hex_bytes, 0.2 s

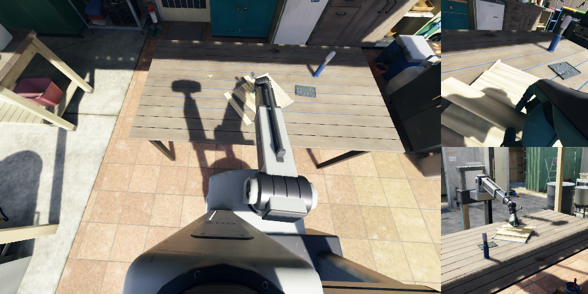R 262 826 748, -29 92 27, 85 11 51, 13, tips 17 23 105, 17 70 105, 7 32 70, -8 29 64, -17 31 57. Base. Camera 884, 0 93 36, 100 0 0

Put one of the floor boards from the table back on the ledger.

7DFA357CC8137FA7FDFF7800800800800800800800800800800800800800800800800800800
